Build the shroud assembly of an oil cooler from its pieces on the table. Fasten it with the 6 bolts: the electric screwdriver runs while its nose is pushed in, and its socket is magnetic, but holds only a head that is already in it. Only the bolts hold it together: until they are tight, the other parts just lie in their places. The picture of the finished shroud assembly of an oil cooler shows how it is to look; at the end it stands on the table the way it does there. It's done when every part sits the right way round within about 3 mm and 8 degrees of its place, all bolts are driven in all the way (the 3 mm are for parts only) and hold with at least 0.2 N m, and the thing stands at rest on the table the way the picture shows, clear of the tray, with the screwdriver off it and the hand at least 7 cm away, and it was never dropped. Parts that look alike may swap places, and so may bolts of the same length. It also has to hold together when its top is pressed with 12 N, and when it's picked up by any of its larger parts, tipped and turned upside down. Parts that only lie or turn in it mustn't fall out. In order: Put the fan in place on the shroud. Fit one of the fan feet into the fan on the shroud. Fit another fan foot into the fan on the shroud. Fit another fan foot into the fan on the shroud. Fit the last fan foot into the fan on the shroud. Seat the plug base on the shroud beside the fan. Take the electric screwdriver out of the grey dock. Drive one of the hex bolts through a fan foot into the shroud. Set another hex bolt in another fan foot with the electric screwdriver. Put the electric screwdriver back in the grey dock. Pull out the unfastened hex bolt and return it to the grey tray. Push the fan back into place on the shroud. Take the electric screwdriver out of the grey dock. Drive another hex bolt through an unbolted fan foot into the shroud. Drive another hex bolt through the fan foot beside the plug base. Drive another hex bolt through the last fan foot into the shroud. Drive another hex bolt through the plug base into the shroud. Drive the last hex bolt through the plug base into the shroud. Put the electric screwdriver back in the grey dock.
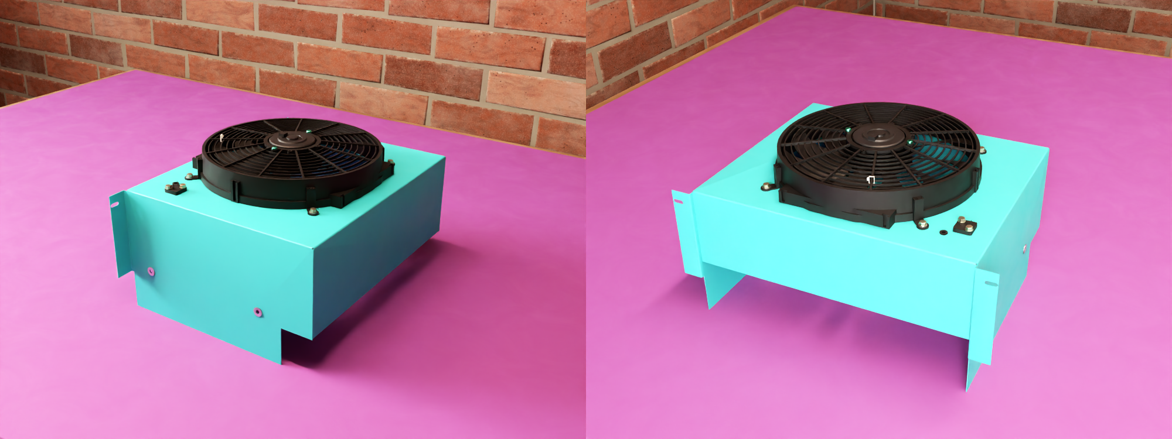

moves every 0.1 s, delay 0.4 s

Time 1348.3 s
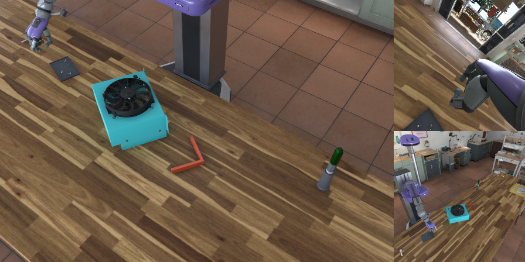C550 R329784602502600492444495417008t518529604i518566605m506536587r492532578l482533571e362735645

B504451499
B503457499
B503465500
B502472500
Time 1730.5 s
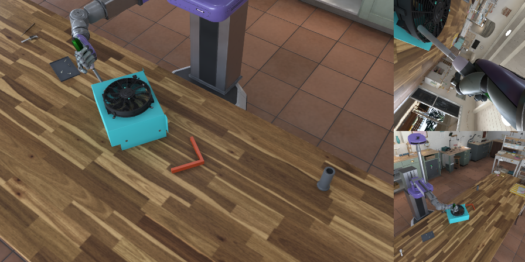C550 R388756536458526413589495455000t535566601i518532575m505529574r492526569l482529565e402741609

R485499512 B500518500
R487499511 B499517500
R487498511 B499516500
R486498512 B500516500
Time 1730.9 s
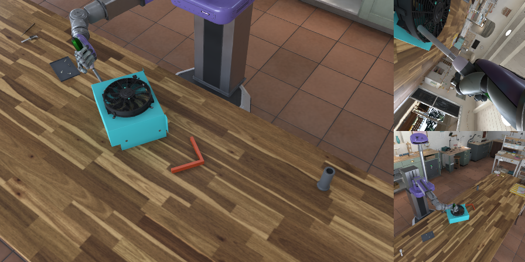C550 R387756536458526413589495455000t535565601i518532575m505529574r492526569l482529565e402741608

R487499511 B500517499
R487499510l503501494 B500516499
R487498511 B500516500
R487498511 B500515500
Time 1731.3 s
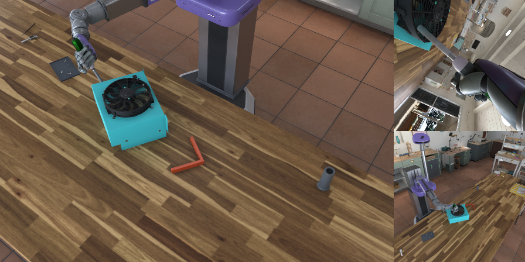C550 R388756536458526413589495455000t535565601i518532575m505529574r492526569l482529565e403741607

R488498510 B500515500
R488498510t499501500 B500515500
R489499509 B500515500
R489499510 B500514500
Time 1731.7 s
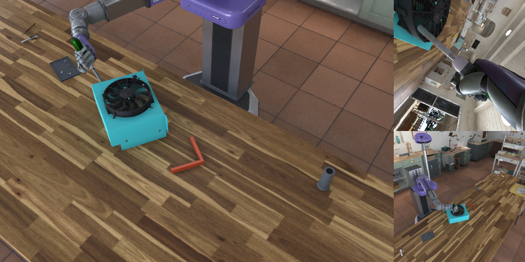C550 R387756536458526413589495455000t535565601i518532575m505529574r492526569l482529564e404741606

R489498510l502500495 B499513500
R490498509 B499513500
R490498509 B500513500
R490499508t499502499 B500513500
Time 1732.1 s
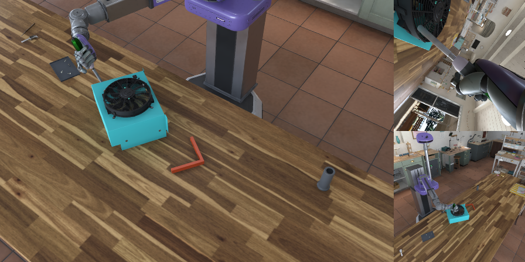C550 R387756536458526413589495455000t535565602i518532575m505529574r492526569l482529564e404741605

R489499508 B500512500
R491498508 B500511500
R491498508 B500511500
R492498508 B500511500
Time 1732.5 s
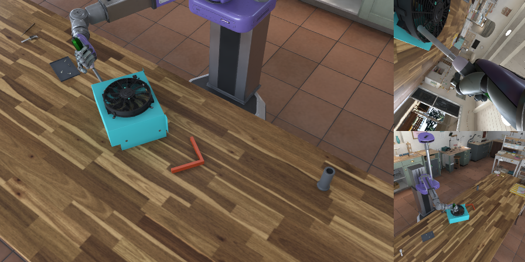C550 R388756536458526413589495455000t535565602i518532575m505529574r492526569l482529564e405741605

R492498507 B500511500
R493499507 B500510500
R493499507 B500509500
R494498506 B500508500
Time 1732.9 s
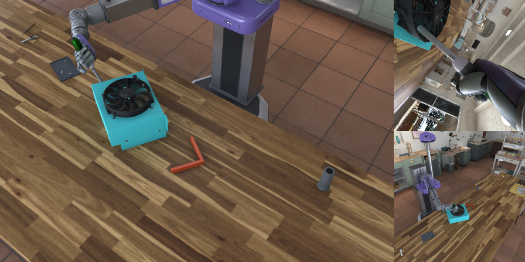C550 R387756536458526413589495455000t535565602i518532575m505529574r492526569l482529564e405741604

R494498506 B500508500
R494498506 B500508500
R495498505 B500507500
R495498505 B500506500
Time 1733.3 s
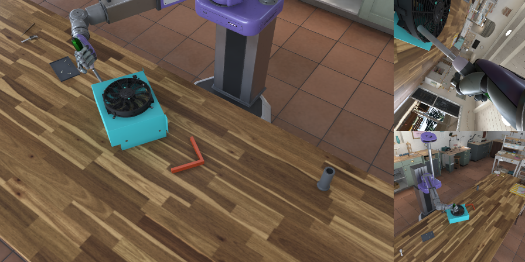C550 R388756536458526413589495455000t535565602i518532575m505529574r492526569l482529564e406741603

R496499505l502501494 B500506500
R497499504 B500505500
R497498503 B499504500
R497498504 B499504500
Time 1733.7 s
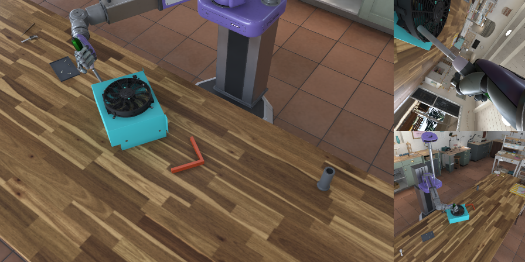C550 R388756536458526413589495455000t535565602i518532575m505529574r492526569l482529564e406741603

R498498504 B500504500
R498499502 B501503500
R498499502 B500502500
Rt499503498
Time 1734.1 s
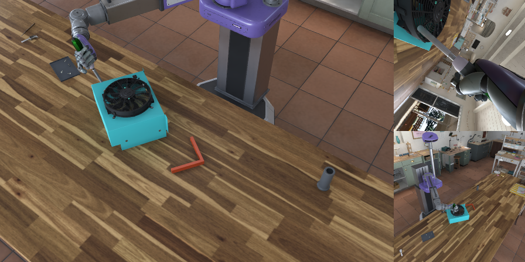C550 R387756536458526413589495455000t535565602i518532575m505529574r492526569l482529564e406741603

B500501500
R500498502
Rl503500495
Rt499502499
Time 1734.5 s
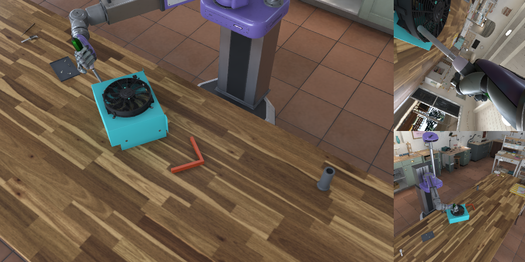C550 R387757536458526413589495455000t535565602i518532575m505529574r492526569l482529564e406741603

hold
hold
hold
hold
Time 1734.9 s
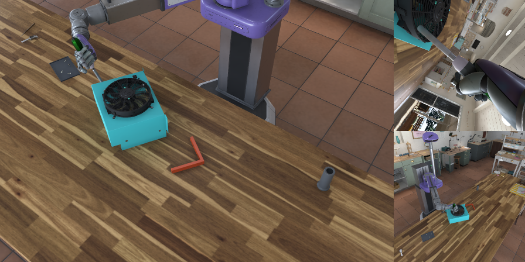C550 R387756536458526413589495455000t535566601i518532575m505529574r492526569l482529564e406741603

hold
hold
Rl502501494
Rt499501499
R501499501500500500500
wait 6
Rt499502500
hold
hold
hold
Rt499502499
hold
Rl503500495
hold
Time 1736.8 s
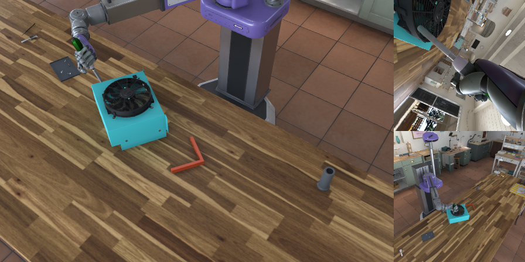C550 R388757536458525413589495455000t535565602i518532575m505529574r492526569l482529564e406741603

hold
hold
Rt499502498
Rl502501495
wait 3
R507498499
R517497494
R531496489500501500500t499501500
R542496484
R548496482499501500500
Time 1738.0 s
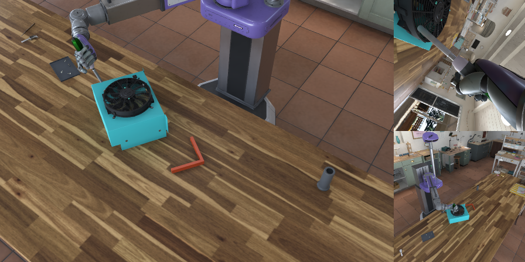C550 R388757536458525413589495455000t535566601i518532575m505529574r492526569l482529564e407741603

R551497481499501500500
R550498481499501500500
R550498481498501500500
R551499481498501500500
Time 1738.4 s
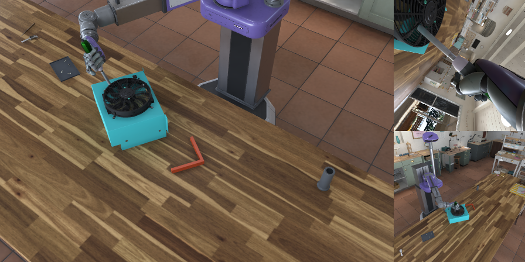C550 R401756530457525413589495454000t535565602i518532575m505529574r492526569l482529564e422741598

R551499481499501500500
R550499481499501501500
R550499481498500501500
R549500482498500501500
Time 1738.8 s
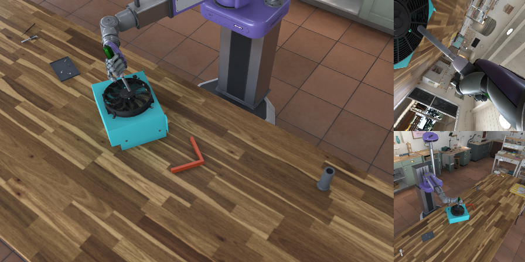C550 R422755521455522414588494452000t535565602i518532575m505529574r492526569l482529564e442742592

R549501482499500501500
R549501482499500501500
R549501481499500501500
R549502481499500501500t498502499
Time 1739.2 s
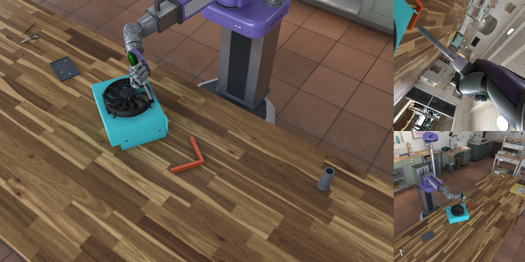C550 R443756513453519414587494451000t535565602i518532575m505529574r492526569l482529564e461743587

R550502482499500501500
R549501482499500501500
R549500481499500501500t499502499
R549501481499500501500
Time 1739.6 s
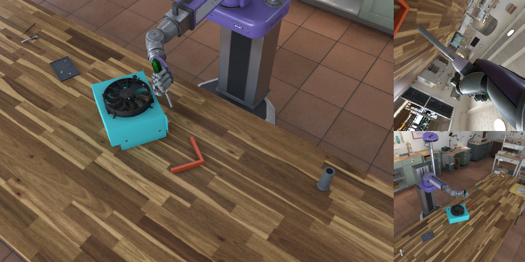C550 R463757504452517414587495451000t535565602i518532575m505529574r492526569l482529564e479745580

R549501483500500501500
R549501483500500501500l502501494
R549501482500500501500
R549501481500500501500
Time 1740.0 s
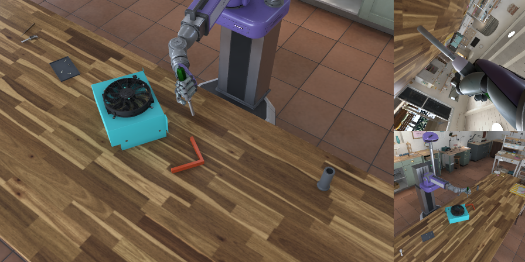C550 R484758495451514414586496450000t535565602i518532575m505529574r492526569l482529564e497746574

R549501481500500502500
R548502482
R549502482501500501500
R550502482501501502500l503500495
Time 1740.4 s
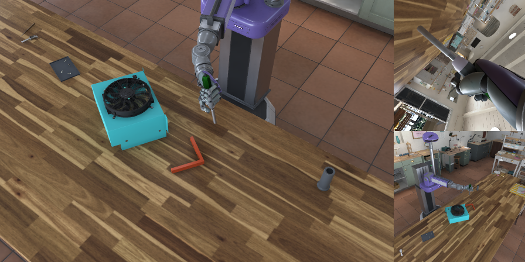C550 R505759487450513415586498449000t535565602i518532575m505529574r492526569l482529564e514747567

R550502482
R550503481500501502500
R550503481501501502500
R549504481501501502500
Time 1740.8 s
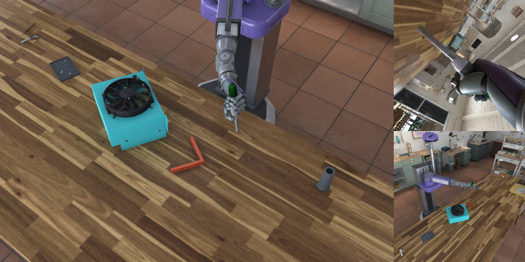C550 R525760478449512415586500448000t535565602i518532575m505529574r492526569l482529564e531748559

R549504482
R548505482500501502500
R549505482500501502500
R550504481500501502500
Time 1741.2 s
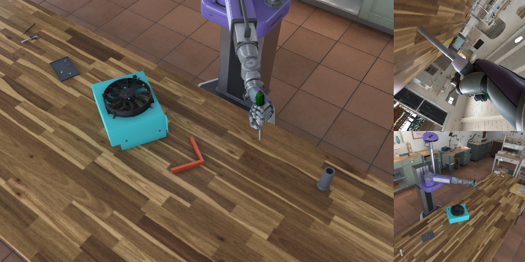C550 R546761469446511416584503446000t535565602i518532575m505529574r492526569l482529564e550749550

R549504481501502502500
R548505481501502502500
R550505481501503502500
R549505481502503502500
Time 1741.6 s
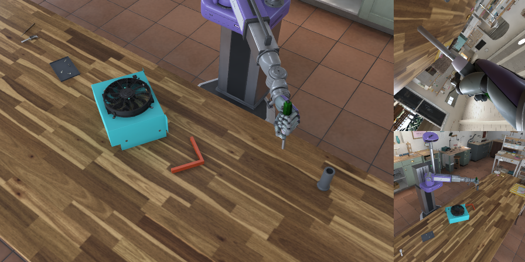C550 R567763461444509418583506445000t535565602i518532575m505529574r492526569l482529564e568751540

R547507481502504502500l502501495
R540508484503505502500
R531509489503505502500
R519507494503504502500
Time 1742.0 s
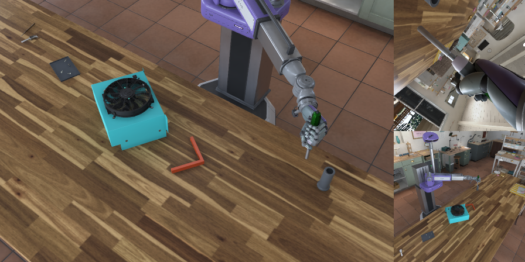C550 R588765452440508420580510441000t535565602i518532575m505529574r492526569l482529564e589753530

hold
hold
R499498501
hold
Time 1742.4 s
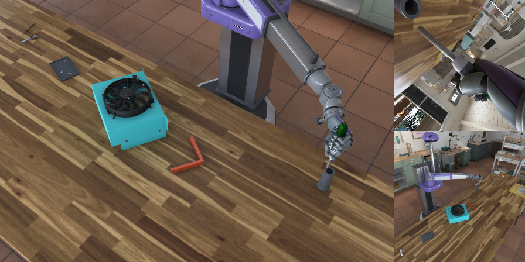C550 R603770445434508425575515436000t535565602i518532575m505529574r492526569l482529564e605755523

hold
hold
hold
hold
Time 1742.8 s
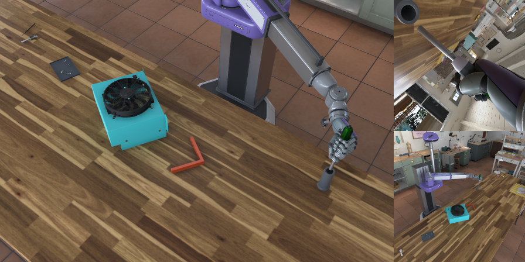C550 R604770445434508426575516435000t535565602i518532575m505529574r492526569l482529564e606755523

hold
hold
hold
hold
hold
hold
Rt500501499
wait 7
Rt499502499
Rl503500495
hold
hold
hold
hold
Rt498501500
hold
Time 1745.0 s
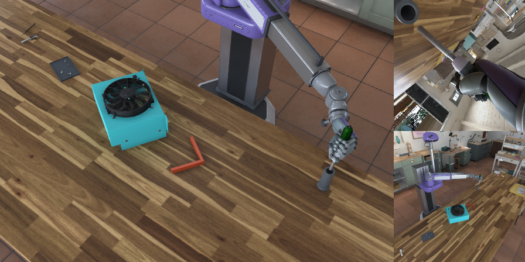C550 R604770445434508426575516435000t535565602i518532575m505529574r492526569l482529564e605755523

hold
Rl502501495
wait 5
R501504503501500499500
R502510505
R502516506501500499500
R501519504
R500523503501500499500
R500527502
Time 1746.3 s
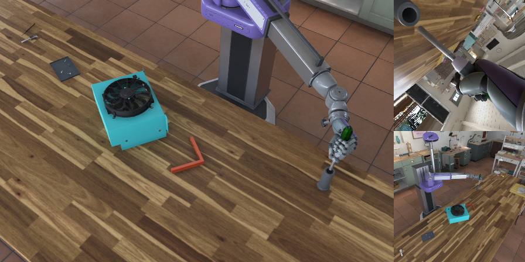C550 R604773446434509426575516435000t535565602i518532575m505529574r492526569l482529564e606757523

R500532502t499501499
R500534501
R500529501
R499521501
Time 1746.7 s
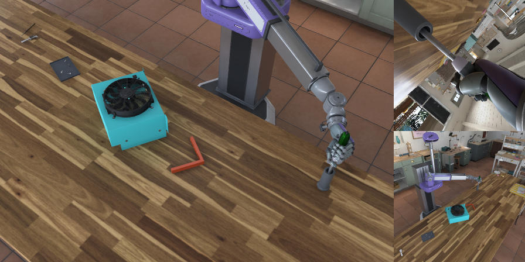C550 R604783447434510426575516435000t535565602i518532575m505529574r492526569l482529564e606766524

R499513501
R499508501
R500507501
R500506501
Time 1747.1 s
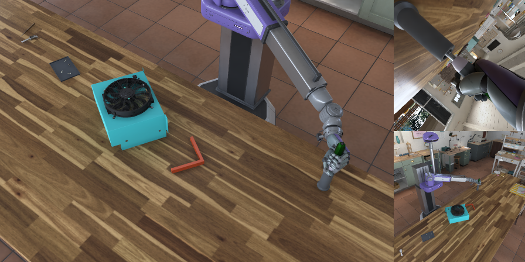C550 R605795447434510426575516435000t535565601i518532575m505529574r492526569l482529564e607777524

R500504501
Rt499502500
hold
hold
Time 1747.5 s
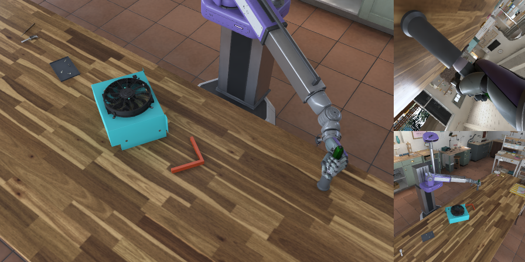C550 R605799447434510426575516435000t535565601i518532575m505529574r492526569l482529564e607780524

hold
Rt499500499l501500500
Rt499497502i501500505m500500502
Rt499486510i502506527m500506519r499500506l501500502
Rt493458521i504539546m499531541r498514535l499504516
R499498501t487445518i505564540m499561544r496544551l493528536
Rt484450510i501558519m499565528r493567541l490558534
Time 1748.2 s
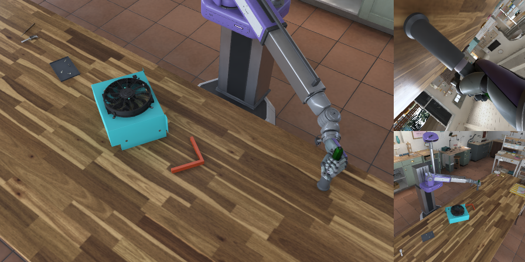C550 R605800447434510426575516436000t535564602i518532575m505529574r492526569l481529565e607780523

Rt489466501i499534500m500539509r497559517l493562516
Rt491479498i498515497m500517500r501537500
Ri499508498m500510499r501517497l501516495
Rt497494498r501508498l500508496
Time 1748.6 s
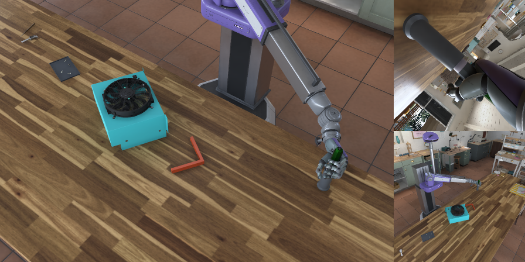C550 R605800447434510426575516435042t527519624i523579623m504571621r487552614l476543595e607780524

Rr500504499l500506497
R502497503
R505494507
R509494512
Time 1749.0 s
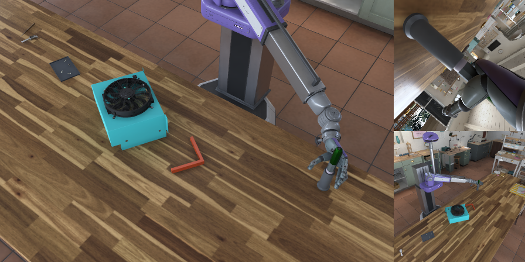C550 R605800447434510426575516435093t516491623i521602619m504602623r487603620l472596601e607780524

R513496516
R519497523
R524497529
R527497533
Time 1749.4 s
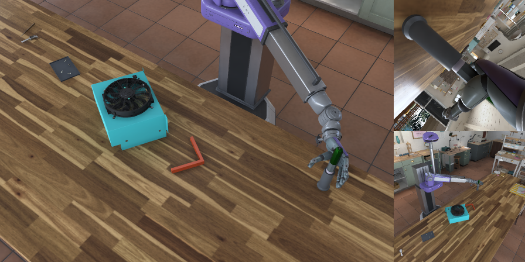C550 R606798449434510426575516436093t515490622i521603619m504605623r487605620l472601599e608779526

R527498532
R523498527
R517498521
R510498513
